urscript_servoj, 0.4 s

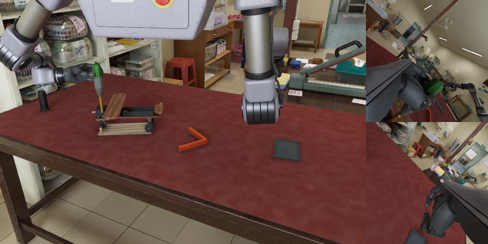R joints -2 8 121 6 -82 4, 450 -300 1002, 0 0 -100, 100 0 0, 5, tips 16 32 108, 22 60 110, 5 44 74, -11 40 66, -27 38 60. L joints 3 47 64 140 -88 -20, 385 372 1036, -26 -97 -5, -96 26 -7, 27, tips 15 -25 124, 22 -67 125, 5 -67 125, -13 -67 122, -31 -62 110. Torso joints 593. Base. Camera -733 -234 1391, 88 20 -43, 21 -98 -1
servoj([-0.0367, 0.1380, 2.1110, 0.1096, -1.4268, 0.0698]) # right
rq_move(242) # right
set_thumb([0.016, 0.032, 0.108]) # right
set_index([0.022, 0.060, 0.110]) # right
set_middle([0.005, 0.044, 0.074]) # right
set_ring([-0.011, 0.040, 0.066]) # right
set_little([-0.027, 0.038, 0.060]) # right
servoj([0.0462, 0.8223, 1.1169, 2.4466, -1.5277, -0.3488]) # left
rq_move(183) # left
set_thumb([0.015, -0.025, 0.124]) # left
set_index([0.022, -0.067, 0.125]) # left
set_middle([0.005, -0.067, 0.125]) # left
set_ring([-0.013, -0.067, 0.122]) # left
set_little([-0.031, -0.062, 0.110]) # left
set_torso([0.593])
set_base([0.000, 0.000, 0.0000])

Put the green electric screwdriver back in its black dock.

servoj([-0.0359, 0.1374, 2.1102, 0.1093, -1.4266, 0.0694]) # right
set_middle([0.005, 0.044, 0.073]) # right
set_ring([-0.011, 0.040, 0.065]) # right
servoj([0.0470, 0.8230, 1.1173, 2.4471, -1.5277, -0.3476]) # left
rq_move(222) # left
set_thumb([0.021, -0.057, 0.112]) # left
set_index([0.021, -0.048, 0.119]) # left
set_middle([0.005, -0.057, 0.122]) # left
set_ring([-0.015, -0.064, 0.121]) # left
set_little([-0.032, -0.062, 0.110]) # left
set_base([0.000, 0.000, 0.0003])
